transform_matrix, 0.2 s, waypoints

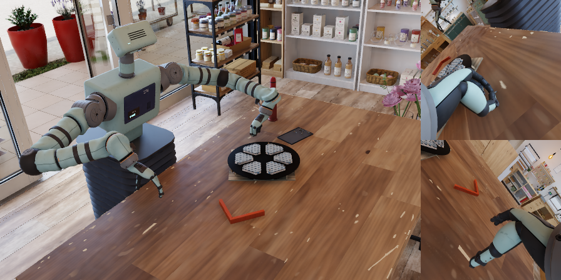R 454 -319 149, 1 0 -100, 98 17 1, 81, tips 13 -11 103, 18 87 105, 3 89 105. L 435 418 11, -12 6 -99, 5 100 5, 0, tips 15 -34 89, 16 -46 91, 6 -37 55. Base. Camera 1399 -1148 1007, -55 69 -48, 80 59 -7
right matrix: -0.174 0.985 0.007 0.454 0.985 0.174 0.003 -0.319 0.001 0.007 -1.000 0.149; gripper: 0.081; thumb: 0.013 -0.011 0.103; index: 0.018 0.087 0.105; middle: 0.003 0.089 0.105
left matrix: -0.991 0.054 -0.121 0.435 0.048 0.997 0.057 0.418 0.124 0.051 -0.991 0.011; gripper: 0.000; thumb: 0.015 -0.034 0.089; index: 0.016 -0.046 0.091; middle: 0.006 -0.037 0.055
base: 0.000 0.000 0.000

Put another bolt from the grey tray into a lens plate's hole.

right matrix: -0.174 0.985 0.007 0.454 0.985 0.174 0.004 -0.319 0.003 0.008 -1.000 0.149; index: 0.018 0.089 0.104
left matrix: -0.998 0.050 -0.043 0.437 0.048 0.997 0.056 0.416 0.046 0.053 -0.998 0.016; thumb: 0.015 -0.035 0.088; index: 0.016 -0.045 0.090; middle: 0.006 -0.037 0.056
